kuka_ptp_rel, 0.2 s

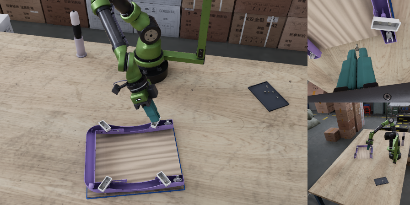R joints 64 37 79 122 -33 44 -81, 368 95 123, 15 43 -89, -99 -2 -17, 6. Camera 1114 230 961, -69 -13 -71, -18 98 0

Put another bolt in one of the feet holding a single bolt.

PTP_REL {A1 0.26, A2 -1.22, A3 -4.85, A4 -2.53, A5 8.06, A6 3.30, A7 -17.48}
GRIP(6.1)
